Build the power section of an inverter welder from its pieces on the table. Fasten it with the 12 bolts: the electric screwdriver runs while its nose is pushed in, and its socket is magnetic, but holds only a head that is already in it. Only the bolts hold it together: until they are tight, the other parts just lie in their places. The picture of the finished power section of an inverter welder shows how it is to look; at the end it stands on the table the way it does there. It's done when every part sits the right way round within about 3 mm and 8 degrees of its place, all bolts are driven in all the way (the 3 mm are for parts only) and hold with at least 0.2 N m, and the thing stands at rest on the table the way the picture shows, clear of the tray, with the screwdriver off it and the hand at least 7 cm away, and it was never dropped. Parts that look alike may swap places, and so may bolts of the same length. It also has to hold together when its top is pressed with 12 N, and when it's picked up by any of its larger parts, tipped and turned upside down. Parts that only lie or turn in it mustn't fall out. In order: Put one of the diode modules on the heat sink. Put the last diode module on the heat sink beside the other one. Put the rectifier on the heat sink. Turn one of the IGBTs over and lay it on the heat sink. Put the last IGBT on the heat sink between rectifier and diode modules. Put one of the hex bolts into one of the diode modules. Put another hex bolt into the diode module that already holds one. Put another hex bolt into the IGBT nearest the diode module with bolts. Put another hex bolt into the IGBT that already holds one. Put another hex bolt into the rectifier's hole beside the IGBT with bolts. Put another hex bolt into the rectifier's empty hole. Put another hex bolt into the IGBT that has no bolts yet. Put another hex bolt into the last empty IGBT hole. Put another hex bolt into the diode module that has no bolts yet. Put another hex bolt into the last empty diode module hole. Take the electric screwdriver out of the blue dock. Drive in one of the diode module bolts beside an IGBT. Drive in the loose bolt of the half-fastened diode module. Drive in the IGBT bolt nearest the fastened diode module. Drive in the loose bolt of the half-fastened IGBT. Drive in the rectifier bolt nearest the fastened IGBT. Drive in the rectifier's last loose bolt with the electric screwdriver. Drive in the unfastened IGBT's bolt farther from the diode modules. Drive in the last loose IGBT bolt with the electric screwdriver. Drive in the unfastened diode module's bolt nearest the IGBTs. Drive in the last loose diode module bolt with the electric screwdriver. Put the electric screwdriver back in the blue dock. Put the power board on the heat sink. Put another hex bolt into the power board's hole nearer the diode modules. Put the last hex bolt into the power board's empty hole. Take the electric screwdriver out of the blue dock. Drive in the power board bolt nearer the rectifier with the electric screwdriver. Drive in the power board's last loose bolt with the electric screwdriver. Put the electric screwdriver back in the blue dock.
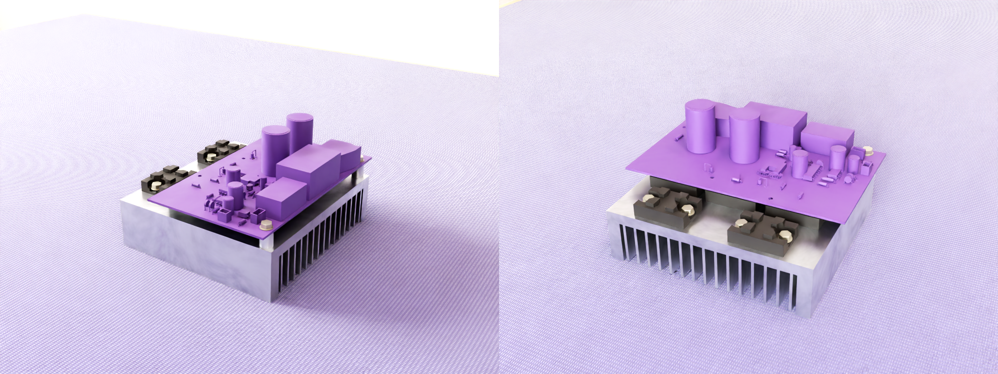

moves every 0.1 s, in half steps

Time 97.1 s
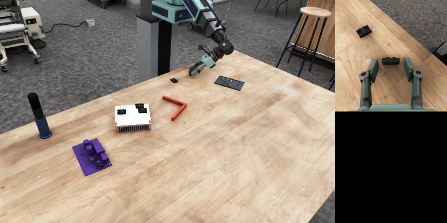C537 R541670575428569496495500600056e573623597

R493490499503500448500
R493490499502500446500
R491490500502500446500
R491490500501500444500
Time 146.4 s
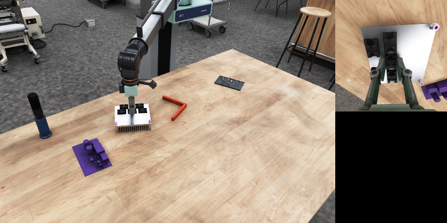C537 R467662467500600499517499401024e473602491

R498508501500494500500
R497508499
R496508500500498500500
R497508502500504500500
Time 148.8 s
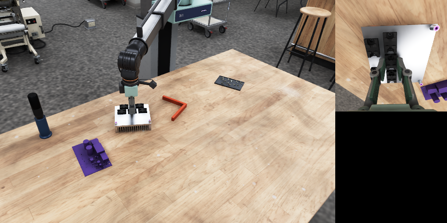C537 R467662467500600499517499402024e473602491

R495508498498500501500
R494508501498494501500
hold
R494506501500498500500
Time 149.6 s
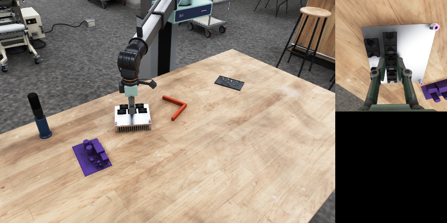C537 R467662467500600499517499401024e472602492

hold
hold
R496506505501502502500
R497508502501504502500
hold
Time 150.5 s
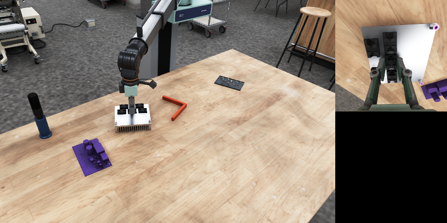C537 R467662467500600498517498401024e472602492

hold
R497506502501500502500
R495508503501506502500
hold
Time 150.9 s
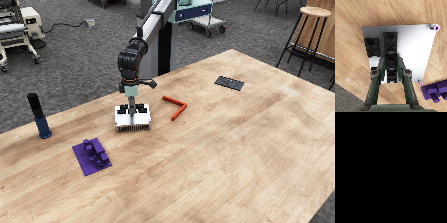C537 R467662467500600499518499402024e473602492

R497508502501500502500
R497506502501494502500
R495508503
R495508503500498500500
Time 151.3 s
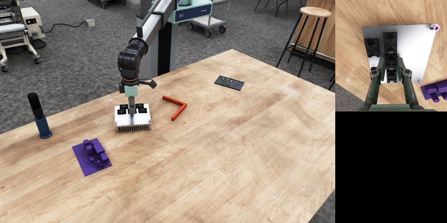C537 R467662467500600499518499402024e473602492

R498508504500504500500
R498506504501506502500
R497508502501502502500
R497508502501496502500
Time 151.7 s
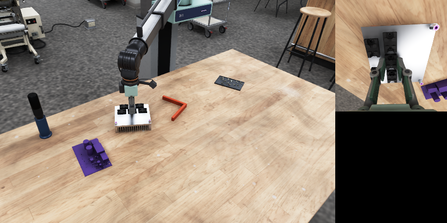C537 R467662467500600498517498401024e473602492

R498508504501494502500
R498508504501498502500
R498506501501504502500
R498508501501506502500
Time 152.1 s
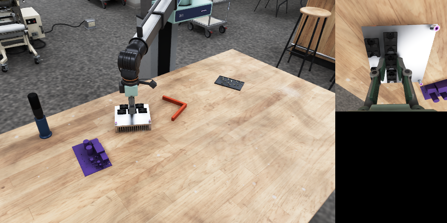C537 R467662467500600499519499402024e473602492

R498508501500504500500
R497508502500496500500
R497508499500494500500
hold
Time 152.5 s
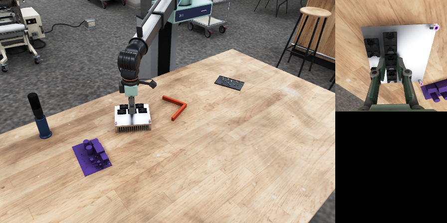C537 R467662467500600499518499402024e472602492

R496506500501502502500
R496508500501506502500
hold
R497508502500498500500
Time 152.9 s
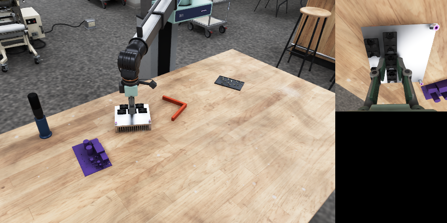C537 R467662467500600499517499401024e473602491

R495508503500494500500
hold
R497506502500500500500
R498508504501504502500
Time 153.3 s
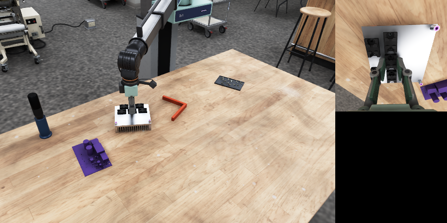C537 R467662467500600499519499402024e472602492

R498508504501506502500
hold
R499508503501500502500
R499506503501494502500
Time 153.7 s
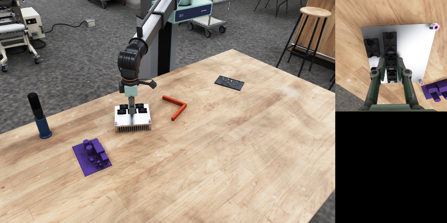C537 R467662467500600499517499401024e473602492

R501508502
R500508500500498500500
R498508501500504500500
R499506498500506500500
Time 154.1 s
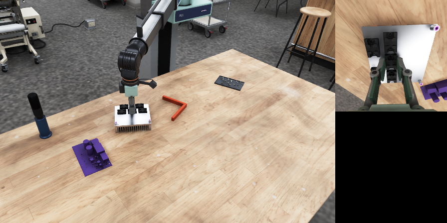C537 R467662467500600499518499402024e473602492

R499508498500502500500
R499508498500496500500
R499508498500494500500
hold
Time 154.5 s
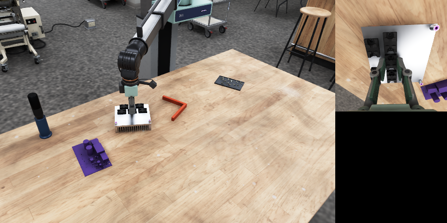C537 R467662467500600499518499402024e473602491

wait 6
R499506498
R499504498500502500500
R499500498
R501498497
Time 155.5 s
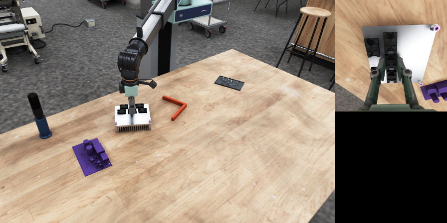C537 R467662467500600499518499402024e473602491

R501496497
hold
hold
hold
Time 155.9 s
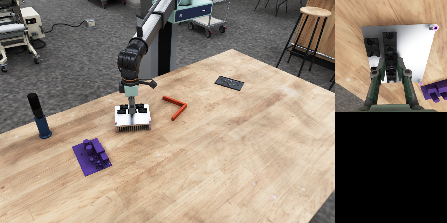C537 R468661467500600499518499402024e473601491

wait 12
R498500501
R497500502501500497500
R497502502502500496500
R498506501
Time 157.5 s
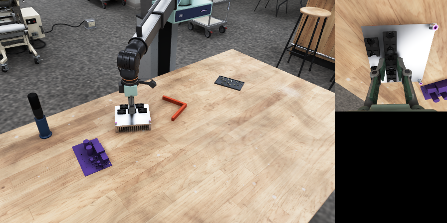C537 R467661467501600499518499402024e472601491

R500512500
R500514500
hold
R497512499
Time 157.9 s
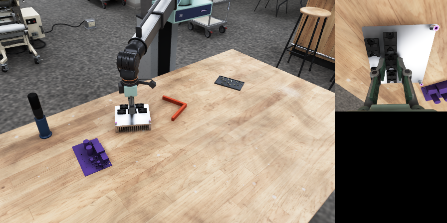C537 R467662467501600500518500402024e472602491

R499502498
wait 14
R499506498
hold
hold
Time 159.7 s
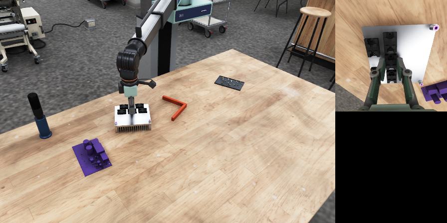C537 R467662467501600500518500402024e472602491

hold
R499508498
hold
R498508501
R500508500
R501508497
hold
hold
R498508497
hold
R496508498
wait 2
R496508500
hold
R498506501
R498508501
R499508503
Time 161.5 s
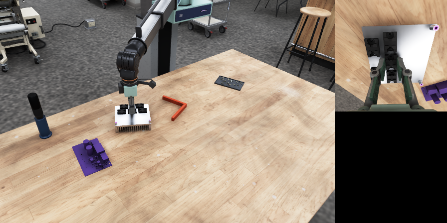C537 R467662467501600500518500402024e472602491

hold
R501508502
R503508501
hold
R502506499
R502508499
R502508496
hold
R502508495
R500508496
R499508494
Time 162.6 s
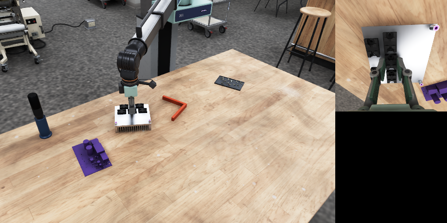C537 R467662467501600500518500402024e472602490

hold
R497508495
hold
R494508494
R495508496
R495508498
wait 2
R496508500
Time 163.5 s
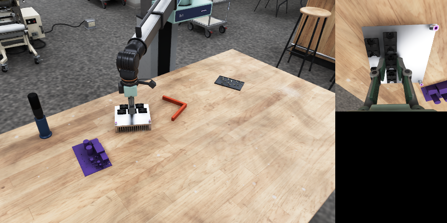C537 R467662467502600500518500402024e471602491

R495508503
R497508502
R498508501
R499508503
hold
R501508502
R500508500
R502506499
R502508499
hold
R501508497
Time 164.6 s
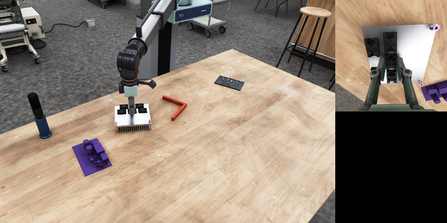C537 R467662467501600500518500402024e472602491

R498508497
R499508498
hold
R501508497
hold
R499508498500502500500
R499508498500504500500
R501508497500502500500
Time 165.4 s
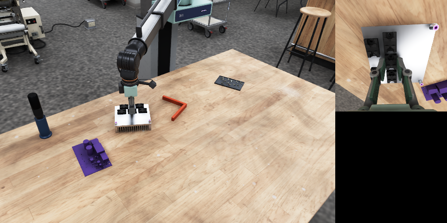C537 R467662467501600500517500401024e472602491

R501508497500496500500
R500508500500492500500
R499508498499496498500
R499508498501502497500
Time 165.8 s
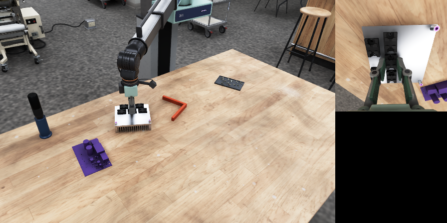C537 R467662467501600500519500402024e472602491

R501508497501506497500
R501508497500504500500
R499508498500498500500
R499508498500494500500
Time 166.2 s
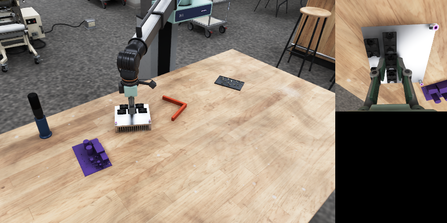C537 R467662467501600500517500402024e472602491

R501508497
R500508496500500500500
R498508497500506500500
hold
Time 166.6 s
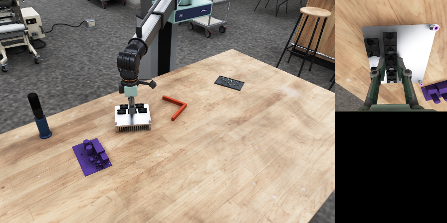C537 R467662467501600500518500402024e472602491

R496508498499500498500
R498508497499494498500
R496508498
R497508499500498500500
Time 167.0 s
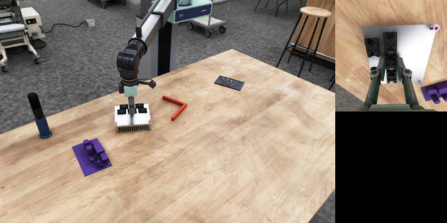C537 R467662467501600500518500402024e472602491

R497508499500504500500
hold
R499508498500502500500
R497508499500496500500
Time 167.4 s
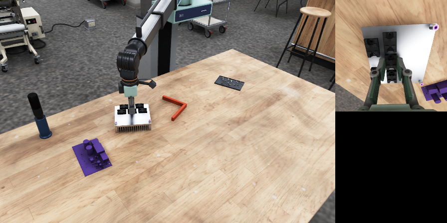C537 R467662467501600500517500401024e472602491

R500508500500494500500
R500508500500496500500
R499508498500502500500
R499508498500506500500
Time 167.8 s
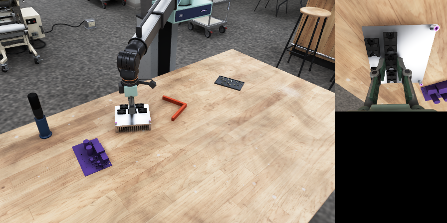C537 R467662467501600500518500402024e472602491

R500508496500504500500
R500508496500498500500
R497508499500494500500
R496508498
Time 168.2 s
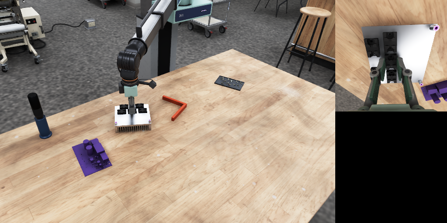C537 R467662467501600500518500402024e472602491

R496508498499500498500
R497508499501506497500
hold
R497508499500500500500
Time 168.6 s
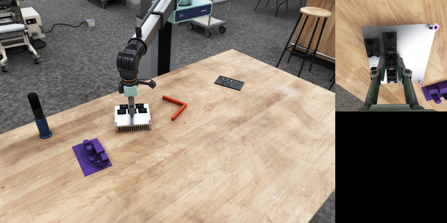C537 R467662467501600500517500401024e472602491

R498508501500494500500
R499508503
R501508502500500500500
R500508500500504500500
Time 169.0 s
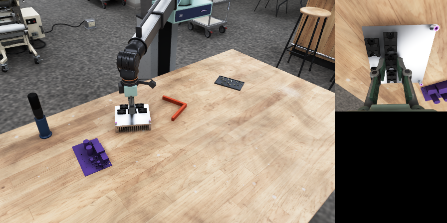C537 R467662467501600500518499402024e472602491

R502508499
R502508499502500499500
R502508499502496499500
R502508499500494500500
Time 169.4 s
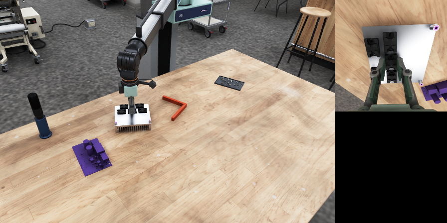C537 R467662467501600500518500402024e472602491

R502508496500498500500
R502508496500504500500
R502506495501506497500
R500508496501502497500
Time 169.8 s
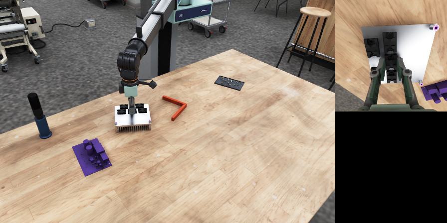C537 R467662467501600500517500401024e472602491

R499508494499496498500
R499508494500494500500
R499508494500496500500
R497508495500502500500
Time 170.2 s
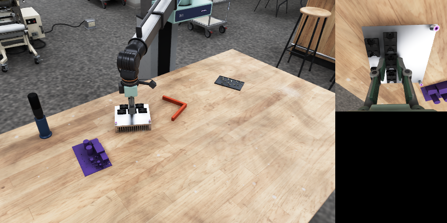C537 R467662467501600500519500402024e472602490

R494508494499506498500
R494508494499504498500
R496508493499498498500
R495508496500492500500
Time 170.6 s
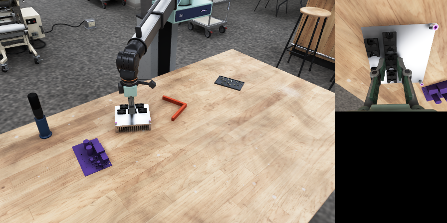C537 R467662467502600500517500401024e471602490

R495508498498494501500
R492508498498500501500
R495508498498506501500
hold
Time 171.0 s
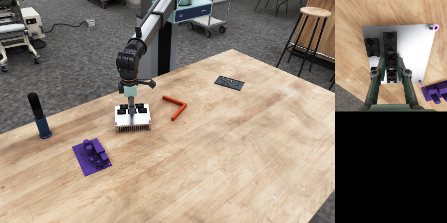C537 R467662467502600500517500402024e471602491

R496508500501500502500
R496508500501494502500
hold
R496508500500498500500
